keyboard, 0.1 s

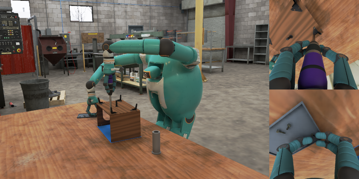R -319 554 1745, 10 96 -25, 92 -18 -36, 7, tips 0 -13 130, 12 11 131, -12 12 131. L -146 269 1316, -3 100 1, -32 0 -95, 21, tips 0 19 144, 12 -20 146, -12 -18 146. Base. Camera 1319, -1 20 98, 100 3 0

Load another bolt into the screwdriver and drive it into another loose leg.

R> z5 L> f1 w1 x15
